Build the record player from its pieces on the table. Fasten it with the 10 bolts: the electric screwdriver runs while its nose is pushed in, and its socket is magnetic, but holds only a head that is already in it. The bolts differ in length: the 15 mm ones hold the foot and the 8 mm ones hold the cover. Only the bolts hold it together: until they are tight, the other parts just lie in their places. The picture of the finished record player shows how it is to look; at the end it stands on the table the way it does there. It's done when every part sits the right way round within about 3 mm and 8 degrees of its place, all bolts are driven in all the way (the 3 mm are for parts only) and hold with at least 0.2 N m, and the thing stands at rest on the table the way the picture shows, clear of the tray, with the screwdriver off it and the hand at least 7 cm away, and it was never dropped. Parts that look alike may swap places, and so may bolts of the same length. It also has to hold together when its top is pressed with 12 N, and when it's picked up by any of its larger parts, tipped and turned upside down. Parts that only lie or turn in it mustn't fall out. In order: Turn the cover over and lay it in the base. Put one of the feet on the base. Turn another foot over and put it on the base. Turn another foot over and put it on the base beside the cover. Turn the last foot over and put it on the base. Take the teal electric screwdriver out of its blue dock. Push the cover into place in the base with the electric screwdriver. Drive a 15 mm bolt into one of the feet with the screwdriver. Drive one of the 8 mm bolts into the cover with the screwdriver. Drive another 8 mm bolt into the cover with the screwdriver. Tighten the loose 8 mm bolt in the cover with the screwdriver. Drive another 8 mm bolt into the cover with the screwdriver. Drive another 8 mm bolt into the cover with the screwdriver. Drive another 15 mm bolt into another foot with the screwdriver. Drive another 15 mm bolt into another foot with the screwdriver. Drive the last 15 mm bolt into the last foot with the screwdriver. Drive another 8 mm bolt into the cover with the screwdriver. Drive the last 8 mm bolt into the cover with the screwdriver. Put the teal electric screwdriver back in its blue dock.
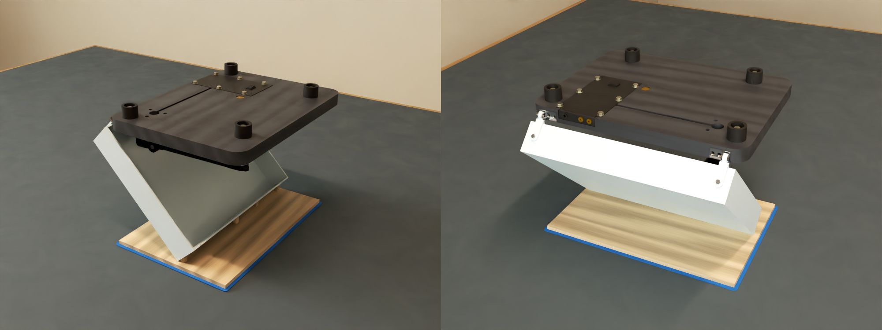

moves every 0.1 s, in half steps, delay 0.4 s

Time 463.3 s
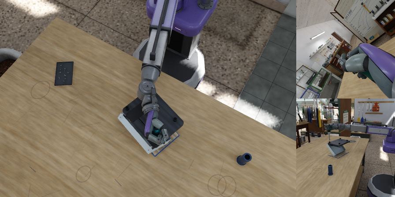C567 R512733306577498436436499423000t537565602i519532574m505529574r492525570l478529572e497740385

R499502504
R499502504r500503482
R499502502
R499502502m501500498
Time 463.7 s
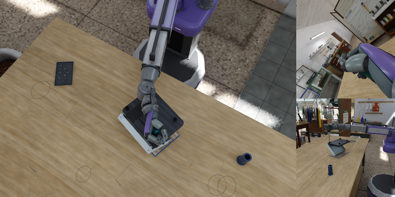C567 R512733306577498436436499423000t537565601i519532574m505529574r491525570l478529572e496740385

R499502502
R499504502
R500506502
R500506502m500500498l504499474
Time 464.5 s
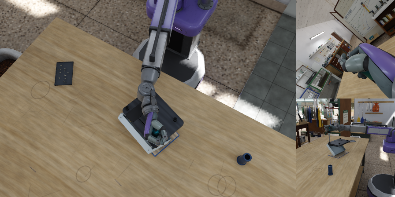C567 R512736306577498436436499423000t537565601i519532574m506529574r492525570l478529572e496742385

R499496502
Rm499500498
hold
Rr500503481
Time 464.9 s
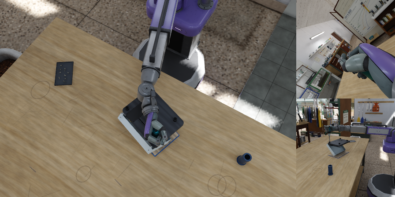C567 R512737306577498436436499423000t537565601i519532574m506529574r492526570l478529572e496744385

hold
hold
Rr499503482
hold
Rt498501499m501500498
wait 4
Rt498501500
Rr500503481
hold
hold
R500498502t497502501
R500500502
R499502502m500500498
R499504502t497502499
R499502502
Rm499500499
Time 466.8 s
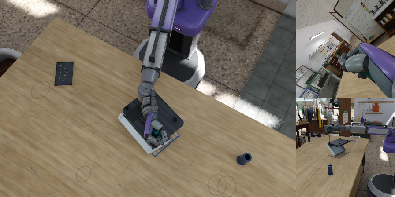C567 R512737306577498436436499423000t537565601i519532574m506529574r492525570l478529572e496744385

hold
Rt497502499
hold
hold
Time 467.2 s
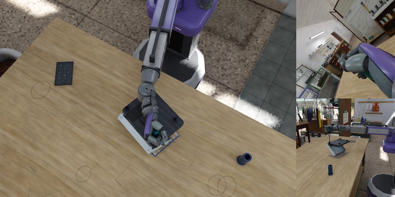C567 R512738306577498436436499423000t537565602i519532574m506529574r492525570l478529572e496744384

R499502504
Rm501500498
R499500502
hold
R497500503
hold
R497502503
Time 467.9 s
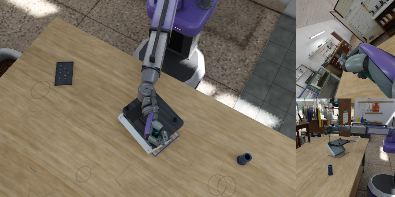C567 R512738306577499436436499423000t537565602i519532574m505529574r492525570l478529572e496744385

hold
hold
Rt497502499l503499475
hold
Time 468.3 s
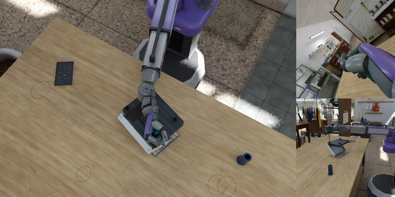C567 R512738306577499436436499423000t537565602i519532574m506529574r492525570l478529572e496744384

hold
Rm499500499
hold
Rl504499475
